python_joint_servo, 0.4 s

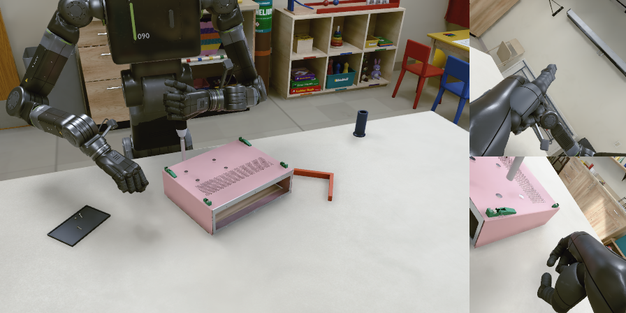R joints 7 37 -27 109 51 -53 -20, 397 -154 92, 10 11 -99, 66 74 15, 4, tips 17 33 106, 18 61 107, 7 43 74, -10 41 66, -21 39 60. L joints 9 18 -26 113 102 -49 21, 320 -50 344, -47 -88 9, -88 46 -10, 0, tips 66 -95 80, 22 -41 76, 5 -33 69, -11 -31 67, -29 -46 76. Torso joints 394. Base. Camera 1390 -193 792, -81 27 -52, 32 95 0
right.servo_j([0.120, 0.652, -0.463, 1.906, 0.889, -0.917, -0.352])
right.gripper.move(0.004)
right.move_thumb(0.017, 0.033, 0.106)
right.move_index(0.018, 0.061, 0.107)
right.move_middle(0.007, 0.043, 0.074)
right.move_ring(-0.010, 0.041, 0.066)
right.move_little(-0.021, 0.039, 0.060)
left.servo_j([0.150, 0.320, -0.447, 1.977, 1.784, -0.853, 0.368])
left.gripper.move(0.000)
left.move_thumb(0.066, -0.095, 0.080)
left.move_index(0.022, -0.041, 0.076)
left.move_middle(0.005, -0.033, 0.069)
left.move_ring(-0.011, -0.031, 0.067)
left.move_little(-0.029, -0.046, 0.076)
torso.move(0.394)
base.move(0.000, 0.000, 0.000)

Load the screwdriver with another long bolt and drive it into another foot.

right.servo_j([-0.021, 0.596, -0.330, 1.967, 0.619, -0.921, -0.050])
right.gripper.move(0.003)
right.move_thumb(0.018, 0.034, 0.106)
right.move_middle(0.007, 0.044, 0.074)
right.move_little(-0.021, 0.039, 0.059)
left.servo_j([0.187, 0.446, -0.262, 1.901, 1.904, -0.915, 0.381])
left.move_thumb(0.064, -0.096, 0.080)
left.move_index(0.022, -0.041, 0.073)
left.move_middle(0.005, -0.036, 0.065)
left.move_ring(-0.011, -0.033, 0.065)
left.move_little(-0.029, -0.046, 0.075)
